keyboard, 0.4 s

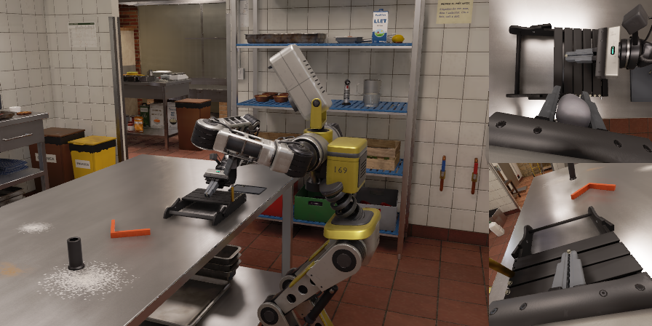R -148 598 1900, -40 47 -79, -89 0 45, 2. L -58 490 1854, -36 90 23, 55 0 83, 34. Base. Camera 653, 0 24 97, 100 1 0

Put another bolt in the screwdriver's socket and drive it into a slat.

R> x2 L> a18 r22 s2 i3 l1 x10
